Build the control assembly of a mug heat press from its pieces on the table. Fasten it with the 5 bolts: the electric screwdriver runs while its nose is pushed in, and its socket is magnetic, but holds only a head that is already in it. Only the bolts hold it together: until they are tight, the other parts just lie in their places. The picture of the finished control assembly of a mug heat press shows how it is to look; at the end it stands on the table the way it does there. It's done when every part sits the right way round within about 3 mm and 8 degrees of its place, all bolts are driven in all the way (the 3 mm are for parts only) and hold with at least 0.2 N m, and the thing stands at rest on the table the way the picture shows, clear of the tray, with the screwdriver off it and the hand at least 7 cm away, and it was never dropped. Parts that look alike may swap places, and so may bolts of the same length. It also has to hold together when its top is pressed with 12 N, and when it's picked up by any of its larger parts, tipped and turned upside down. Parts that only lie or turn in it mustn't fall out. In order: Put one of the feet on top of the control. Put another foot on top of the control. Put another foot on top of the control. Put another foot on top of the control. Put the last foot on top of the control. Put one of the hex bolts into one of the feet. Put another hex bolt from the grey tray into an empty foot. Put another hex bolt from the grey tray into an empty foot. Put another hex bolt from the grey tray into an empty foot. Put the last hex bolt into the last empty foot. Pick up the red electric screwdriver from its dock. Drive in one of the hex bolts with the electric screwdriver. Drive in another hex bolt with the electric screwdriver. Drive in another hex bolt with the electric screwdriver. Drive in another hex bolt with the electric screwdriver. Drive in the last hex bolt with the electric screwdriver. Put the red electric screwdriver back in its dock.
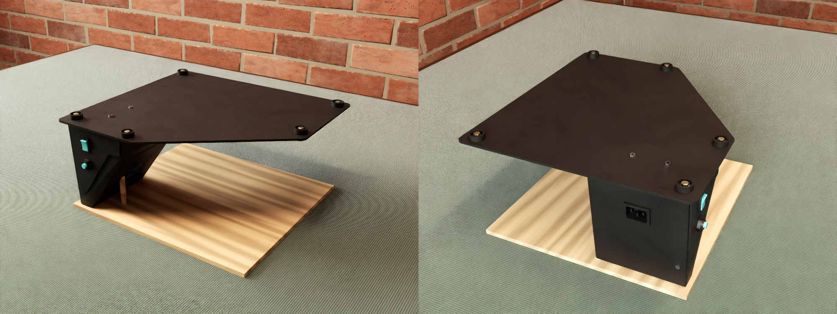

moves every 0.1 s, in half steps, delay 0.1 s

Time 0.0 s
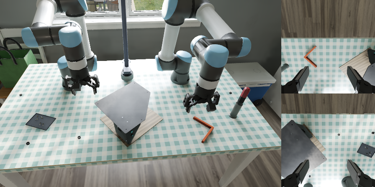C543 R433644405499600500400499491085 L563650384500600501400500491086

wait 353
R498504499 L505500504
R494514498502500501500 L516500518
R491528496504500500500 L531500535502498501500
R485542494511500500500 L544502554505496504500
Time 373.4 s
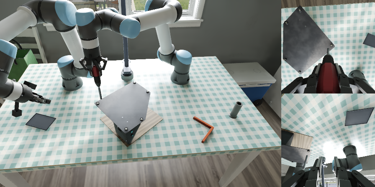C543 R386650400524582552409500542029 L444636436500600500400500497033

R500500500 L583488571
L583490571
L582488573
L582488573
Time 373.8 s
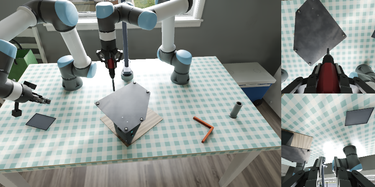C543 R386650400524582552409500542029 L462634452500600499400500497033

L582490573
L575492568503500497500
L565492556
L549492543
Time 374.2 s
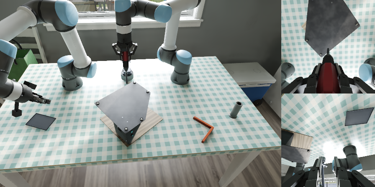C543 R386650400524582552409500542029 L480633468500600500400500497033

L534494532
L522496520
L514496513
L508494506
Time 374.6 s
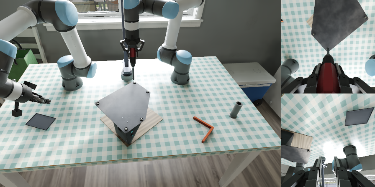C543 R386650400524582552409500542029 L488632475501600501400501497033

hold
L500498500
hold
hold
hold
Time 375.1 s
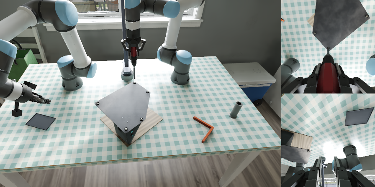C543 R386650400524582552409499542029 L489632476501600501400501497033

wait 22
L500500500
L500502500
L500504500502500501500
L501506498
L501508498502500501500
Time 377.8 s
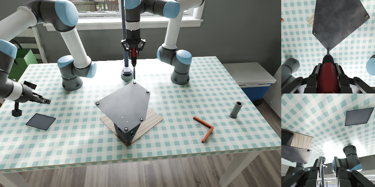C543 R386650400524582552409499542029 L489633476501600501400501497033

L500506500504500502500
L500506500
L501506498503500499500
L501506498503500499500
